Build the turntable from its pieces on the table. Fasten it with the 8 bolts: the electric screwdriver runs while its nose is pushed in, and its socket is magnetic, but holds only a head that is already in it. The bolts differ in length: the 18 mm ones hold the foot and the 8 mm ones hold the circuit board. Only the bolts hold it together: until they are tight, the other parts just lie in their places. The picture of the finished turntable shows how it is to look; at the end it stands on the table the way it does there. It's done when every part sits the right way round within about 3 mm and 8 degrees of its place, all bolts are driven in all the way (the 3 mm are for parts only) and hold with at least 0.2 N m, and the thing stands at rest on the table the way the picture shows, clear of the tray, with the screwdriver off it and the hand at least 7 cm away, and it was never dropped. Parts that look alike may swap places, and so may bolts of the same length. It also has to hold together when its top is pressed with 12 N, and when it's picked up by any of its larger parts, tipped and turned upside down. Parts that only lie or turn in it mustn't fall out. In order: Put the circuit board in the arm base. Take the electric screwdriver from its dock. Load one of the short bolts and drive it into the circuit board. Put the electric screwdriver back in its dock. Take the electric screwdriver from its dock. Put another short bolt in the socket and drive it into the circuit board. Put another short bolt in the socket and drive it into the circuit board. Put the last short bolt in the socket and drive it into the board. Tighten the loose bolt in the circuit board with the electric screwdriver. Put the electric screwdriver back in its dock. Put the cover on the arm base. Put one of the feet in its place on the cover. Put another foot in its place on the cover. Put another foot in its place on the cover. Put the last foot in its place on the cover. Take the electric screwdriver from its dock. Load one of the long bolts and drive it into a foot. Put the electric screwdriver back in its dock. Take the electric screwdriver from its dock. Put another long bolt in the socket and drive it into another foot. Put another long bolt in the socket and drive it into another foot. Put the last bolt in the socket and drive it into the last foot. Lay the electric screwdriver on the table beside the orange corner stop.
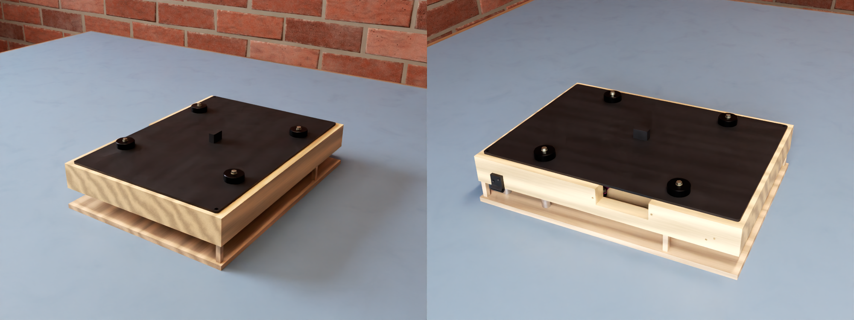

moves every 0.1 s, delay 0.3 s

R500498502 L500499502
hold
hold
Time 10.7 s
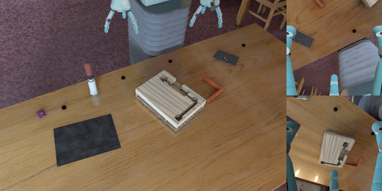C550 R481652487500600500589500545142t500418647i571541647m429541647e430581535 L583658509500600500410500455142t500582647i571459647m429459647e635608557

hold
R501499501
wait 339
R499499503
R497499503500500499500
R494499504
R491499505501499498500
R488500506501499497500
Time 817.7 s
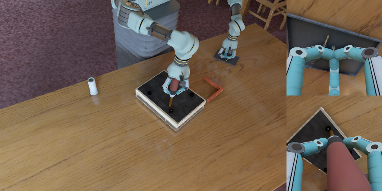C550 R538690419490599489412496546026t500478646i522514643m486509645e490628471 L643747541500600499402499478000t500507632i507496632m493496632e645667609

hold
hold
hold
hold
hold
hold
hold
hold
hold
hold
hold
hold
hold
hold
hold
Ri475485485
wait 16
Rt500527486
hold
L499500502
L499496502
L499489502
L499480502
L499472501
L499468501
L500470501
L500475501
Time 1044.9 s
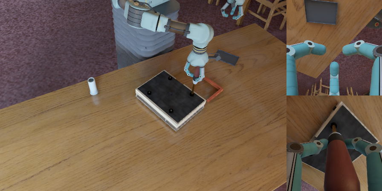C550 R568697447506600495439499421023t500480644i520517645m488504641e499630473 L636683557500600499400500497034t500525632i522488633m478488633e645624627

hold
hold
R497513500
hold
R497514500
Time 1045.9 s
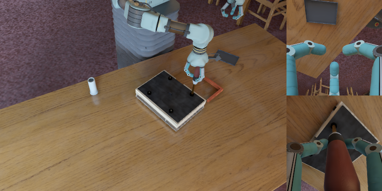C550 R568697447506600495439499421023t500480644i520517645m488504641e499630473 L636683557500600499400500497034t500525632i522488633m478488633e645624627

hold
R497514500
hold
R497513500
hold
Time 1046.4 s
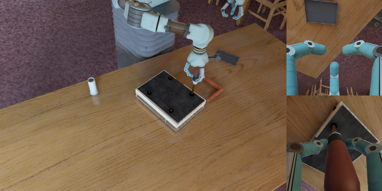C550 R568697447505600495439499421023t500480644i520517645m488504641e499630473 L636683557500600499400500497034t500525632i522488633m478488633e645624627

R497513500
hold
hold
R497514500
hold
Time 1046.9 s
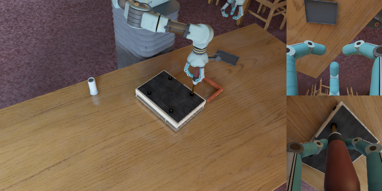C550 R568697447505600495439499421023t500480644i520517645m488504641e499631473 L636683557500600499400500497034t500525632i522488633m478488633e645624627

R497513500
hold
R497513500
R497514500
hold
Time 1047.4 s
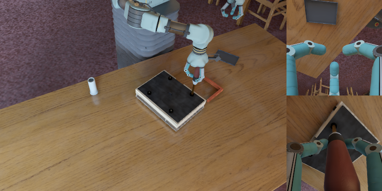C550 R568698447506600495439499421023t500480644i520517645m488504641e499631473 L636683557500600499400500497034t500525632i522488633m478488633e645624627

hold
R498513500
Ri461483478m514487488
Rt500514493m509487491
R497511500i449494478m506490494
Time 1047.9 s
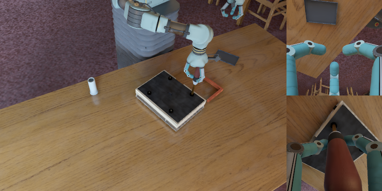C550 R568698447505600495440499420023t500482643i529511646m494508639e499631473 L636683557500600499400500497034t500525632i522488633m478488633e645624627

R497510500t500502499
R496511499
R496512499
R496513499t500504498
R496514499
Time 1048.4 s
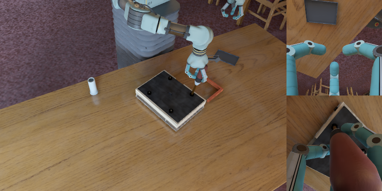C550 R569699448506600496440500420020t500495637i542497645m502506635e499632473 L636683557500600499400500497034t500525632i522488633m478488633e645624627

hold
R496514499
Rt500504499
hold
hold
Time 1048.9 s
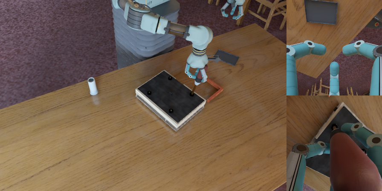C550 R568699448506600495439500420021t500493637i542497645m502506634e499632473 L636683557500600499400500497034t500525632i522488633m478488633e645624627

hold
hold
hold
hold
Re507502502
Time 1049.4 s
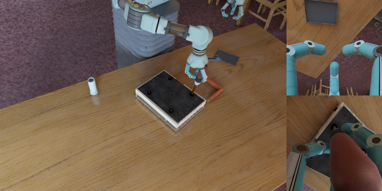C550 R568699448506600495439500420021t500493637i542497645m502506634e499632473 L636683557500600499400500497034t500525632i522488633m478488633e645624627

hold
R496512499
R496508499
R496501499
R496492499
R497482499
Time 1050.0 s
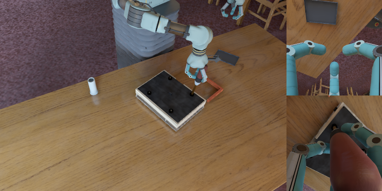C550 R568699448506600495439500420021t500493637i542497645m502506634e499631473 L636683558500600499400500497034t500525632i522488633m478488633e645624627

R497473500
R498470501t500506496i447496477
R498470502t500508495
R498481503t500509494m508494493
R498489501m509495492
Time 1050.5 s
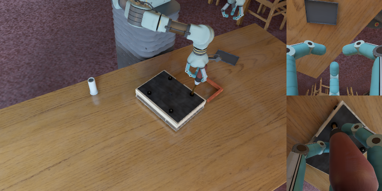C550 R568696447504600496439500420020t500491640i542500646m500503636e499628474 L636683557500600499400500497034t500525632i522488633m478488633e645624627

Rm511496491
Rt500513491i457480475m515498490
Ri465471476m517502491
Rt500516490i471466477m517506492
Rt499516490i472464476m518507492
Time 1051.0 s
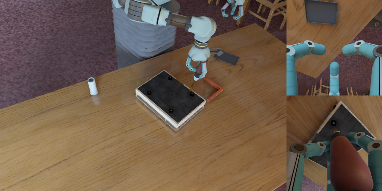C550 R568689447504600495439499421021t500486642i529517648m493496637e499624475 L636683557500600499400500497034t500525632i522488633m478488633e645624628

Rt499516490i470466476
Rt499515491i464470475
Rt499512493i456482476m513500492
Rt500507496i447497477m506492494
hold
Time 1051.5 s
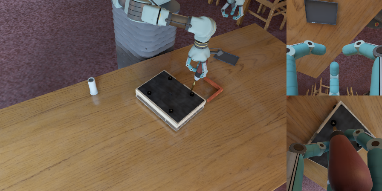C550 R568689447504600495439499421020t500488641i539504647m496500637e499624475 L636683557500600499400500497034t500525632i522488633m478488633e645624628

hold
Rm508493492
Rt500511493
Rt500513492i455482475m514498491
Rt500514491i464472476m516502491
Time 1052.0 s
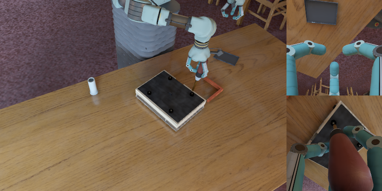C550 R568689447504600496439499421019t500488641i538505647m497501637e499624475 L636683557500600499400500497034t500525632i522488633m478488633e645624628

Rt500516490i471466476m517505492
Rt499516489i473463476m518507492
Rt499517489i472464475m518508492
Rt499516490
Rt499513492i459477474m515502491
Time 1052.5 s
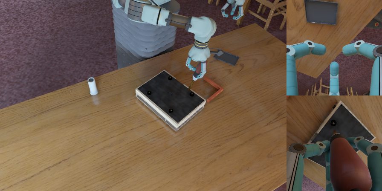C550 R568689447504600496439499421021t500485642i526518648m492494637e499624475 L636683557500600499400500497034t500525632i522488633m478488633e645624628

Rt500508496i447496477m506492494
hold
Rt500506496
Rm507492493
Rt500511493
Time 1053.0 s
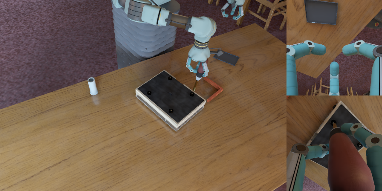C550 R568689447504600496439499421020t500493639i542497645m501505636e499624475 L636683557500600499400500497034t500525632i522488633m478488633e645624628

Rt500513492i455483474m513498491
Rt500515491i463473475m516502491
Rt500516490i471466476m517505492
Rt499516489i473464476m518507492
Rt499517489i472464475m518508492
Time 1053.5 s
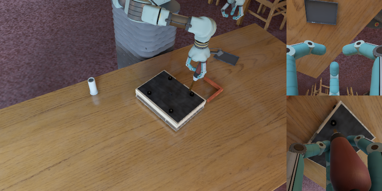C550 R568689447504600496439499421021t500486643i525520648m492494637e499624475 L636683557500600499400500497034t500525632i522488633m478488633e645624628

Rt499516490
Rt499513492i460476475m515502492
Rt500508495i447496477m507492494
hold
hold
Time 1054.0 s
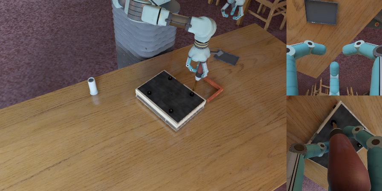C550 R568689447504600496439499421020t500491639i542498645m500504636e499624475 L636683557500600499400500497034t500525632i522488633m478488633e645624628

Rm507493493
Rt500511493m510495492
Rt500513492i455482475m513498491
Rt500515491i465472475m517502491
Rt500516490i473465476m517506492
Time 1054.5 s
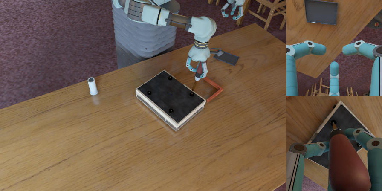C550 R568689447504600496439499421021t500487641i535510648m495499638e499624475 L636683557500600499400500497034t500525632i522488633m478488633e645624628

Rt499517489i474462476m518507492
Rt499517489i473463475m518508492
Rt499516490i467467474
Rt499512493i458478475m514501492
Rt500507496i447497477m506492494
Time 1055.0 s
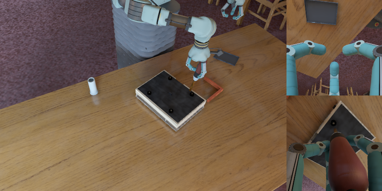C550 R568689447504600496439499421021t500486642i530515648m493496637e499624475 L636683557500600499400500497034t500525632i522488633m478488633e645624628

hold
hold
hold
Rt500511493
Ri454484474m512497491
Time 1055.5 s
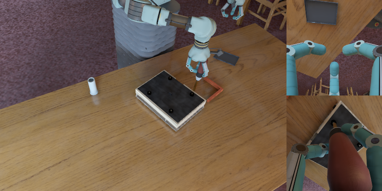C550 R568689447504600496439499421020t500491640i541500646m500503636e499624475 L636683557500600499400500497034t500525632i522488633m478488633e645624628

Rt500514491i460475475m515500491
Rt500515490i469467476m517504491
Ri472464476m517506492
Rt499516490i472464476m518507492
Rt499516490i468467474m517507492
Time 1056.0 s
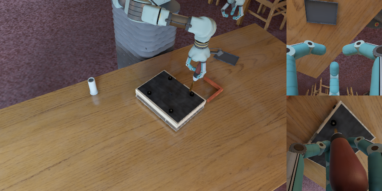C550 R568689447504600496439499421021t500486642i524520647m492494637e499624475 L636683557500600499400500497034t500525632i522488633m478488633e645624628

Rt499514491i462473474m516504492
Rt500510494i449493476m508494493
Rt500506496
hold
Ri448494476
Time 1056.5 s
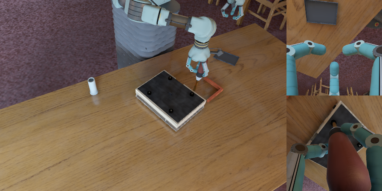C550 R568689447504600496439499421021t500493638i542497645m502505635e499624475 L636683557500600499400500497034t500525632i522488633m478488633e645624628

Rt500510494
Rt500512492i453485474
Ri458478474m515499491
Rt500515491i467469476m517503492
Rt499516490i473464476m517506492
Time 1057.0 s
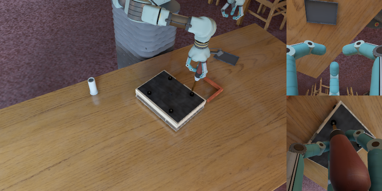C550 R568689447504600496439499421021t500487642i533513648m494498637e499624475 L636683557500600499400500497034t500525632i522488633m478488633e645624628

Rt499517490i473463476m518508493
Rt499517489i471465475m518508492
Rt499515490i465470474
Rt500511493i450490475m509495492
Rt500506497m505491495
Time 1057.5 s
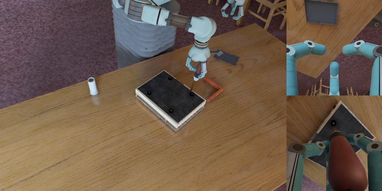C550 R568689447504600496439499421021t500486642i532513648m494496637e499624475 L636683557500600499400500497034t500525632i522488633m478488633e645624628

hold
Rm506492494
Rt500510493
Rt500513491m512496491
Ri458478474m514499491
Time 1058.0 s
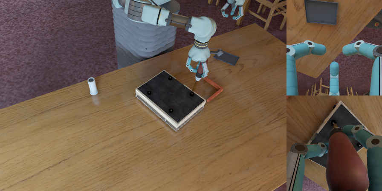C550 R568689447504600496439499421019t500489641i539504647m498502637e499624475 L636683557500600499400500497034t500525632i522488633m478488633e645624628

Ri467470476m517503491
Rt499516490i473465476m517506492
Rt499516490i473464476m518507492
Rt499517490i471465475m518508492
Rt499515491
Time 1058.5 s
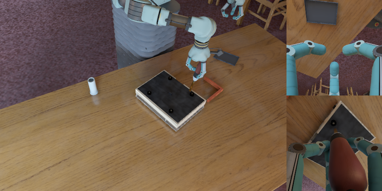C550 R568689447504600496439499421021t500485642i524520647m492494637e499624475 L636683557500600499400500497034t500525632i522488633m478488633e645624628

Rt499512493i458478475m513501492
Rt500507496i447497477m505491494
hold
hold
Rt500508494
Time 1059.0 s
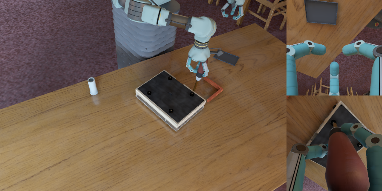C550 R568689447504600496439499421021t500493638i542497645m502506635e499624475 L636683557500600499400500497034t500525632i522488633m478488633e645624628

Rt500512492m510495492
Ri457480474m513498491
Ri465471475m516502491
Rt500516490i473465477m517506493
Rt499517489i475463476m517508492
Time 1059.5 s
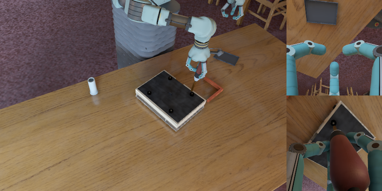C550 R568689447504600496439499421021t500486642i529517648m493496637e499624475 L636683557500600499400500497034t500525632i522488633m478488633e645624628

Rt499517489i473463476m518509493
Rt499516490i468466474
Rt500513493i454485475m512497493
Rt500508495m505492494
Ri447497477
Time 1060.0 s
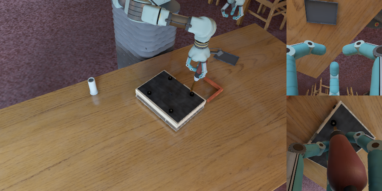C550 R568689447504600496439499421020t500487641i535509648m495498636e499624475 L636683557500600499400500497034t500525632i522488633m478488633e645624628

hold
Rt500511493m510495493
Rt500513492i457479474m513498492
Ri462475475m515500492
Rt500516490i471470478m517503491
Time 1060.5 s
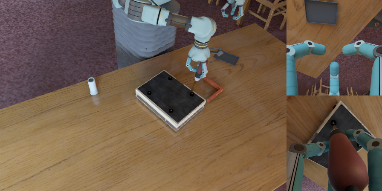C550 R568689447504600496439499421020t500487641i534512648m495499637e499624475 L636683557500600499400500497034t500525632i522488633m478488633e645624628

Ri472468478
Ri473467478m517504491
Ri473467478
Ri472467477m518505491
Rt499516490
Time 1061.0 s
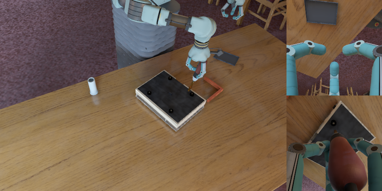C550 R568689447504600496439499421021t500485642i523521647m492494637e499624475 L636683557500600499400500497034t500525632i522488633m478488633e645624628

Ri467470476m517504492
Rt499515491i463473475m516503492
Rt500514492i456482474m513499492
Rt500513493
hold
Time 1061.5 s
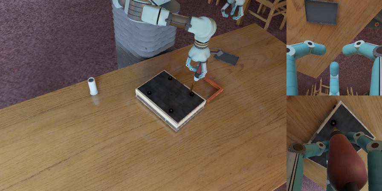C550 R568689447504600496439499421020t500486641i533512648m495497637e499624475 L636683557500600499400500497034t500525632i522488633m478488633e645624628

Ri459478474
Rt500515491i468471476
Rt500516490i476466479m517504492
Ri479464480m517505492
Ri479463479m517506492
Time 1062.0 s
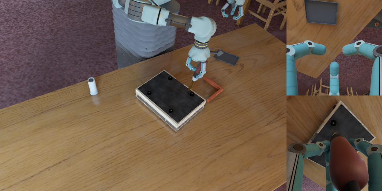C550 R568689447504600496439499421021t500485642i520523646m492493637e499624475 L636683557500600499400500497034t500525632i522488633m478488633e645624628

Rt499517489i477464478
Rt499517490i472466477
Rt499516491i467470476m516504492
Rt500513492i456483474m512499492
Rt500512493i451489474m509496493
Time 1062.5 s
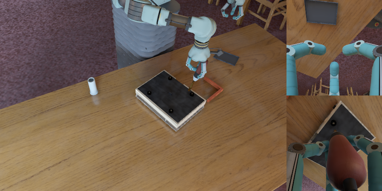C550 R568689447504600496439499421021t500485642i529516648m493495637e499624475 L636683557500600499400500497034t500525632i522488633m478488633e645624628

Ri449492475m507494494
Ri454484473m511496492
Rt500514492i464474476m515499492
Rt500517490i479465481m517504492
Rt499518489i488461484m517508493
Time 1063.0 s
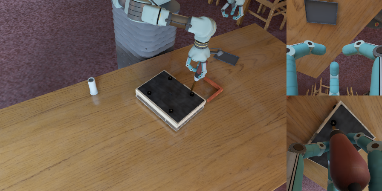C550 R568689447504600496439499421020t500486641i527518648m494497637e499624475 L636683557500600499400500497034t500525632i522488633m478488633e645624628

Rt499518488i489459483
Rt499518489i486459481m517509493
Rt499518489i478462478
Rt500515491i462478474m512499492
Rt500513492m506495495
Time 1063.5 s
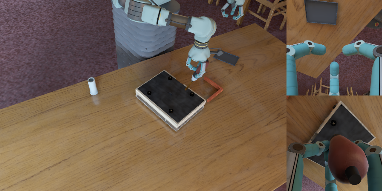C550 R568689447504600496439499421020t500485642i521521647m493493636e499624475 L636683557500600499400500497034t500525632i522488633m478488633e645624628

Rt500511494m503494497
hold
Rt500514492m509496494
Ri464479476
R499499501t500516491i481485487m511494492
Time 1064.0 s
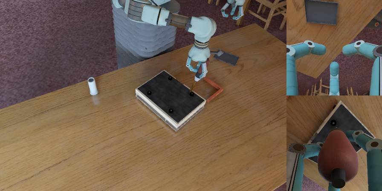C550 R568689447504600495439499421017t500486641i532512648m498500636e499624475 L636683557500600499400500497034t500525632i522488633m478488633e645624628

Rt500517491m512494492
Rt500518491i481485487
Rt500521489i478483483m516491489
Rt500522489m516491489
R498499501t500520490i480484485m514492491
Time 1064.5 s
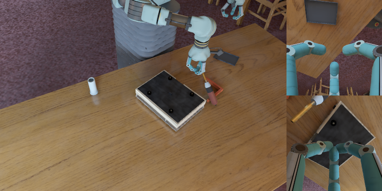C550 R568689447504600495439499421000t500489642i506507640m500500636e499624475 L636683557500600499400500497034t500525632i522488633m478488633e645624628

Ri481485486m513493491
R496491501t500515492i485487490m509495495
R493482501t500504497i496494497m498501501
R481480503t500495501i506500502m488507506
R467484505500500499500t500494501i508501502m486508506
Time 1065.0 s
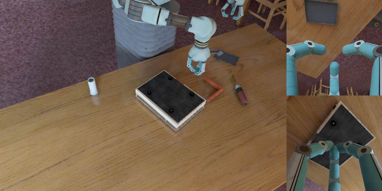C550 R568689447504600495439499421000t500490645i506508643m500500639e499624475 L636683557500600499400500497034t500525632i522488633m478488633e645624627

R455492507i507500502
R449495507500500498500t500497501i504500502
R448498508500500498500i502499501
R448498508
R449498509500500499500
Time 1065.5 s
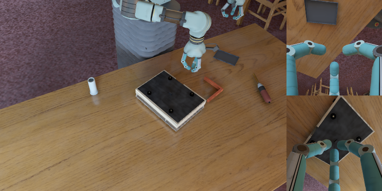C550 R560684448505600495439499421013t500485646i512509646m488507645e490620474 L636683557500600499400500497034t500525632i522488633m478488633e645624628

R449497509500500499500
R449498509500500499500
R449499509500500498500
R449499509
R449499508500500498500
